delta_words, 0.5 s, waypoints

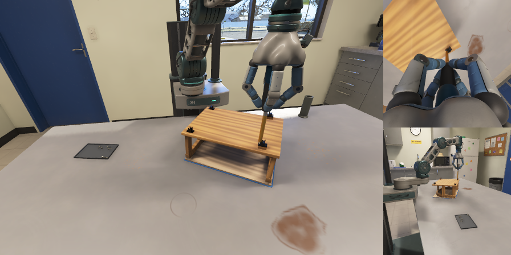R 186 174 409, 0 100 0, -27 0 -96, 17, tips 0 -18 155, 18 0 155, 0 18 155, -18 0 155. Base. Camera 448, -2 51 86, 100 4 0

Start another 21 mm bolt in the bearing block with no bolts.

R right 3 away 1 cw 1 close 14t501519489i465500474m504469479r533500476 B501500500
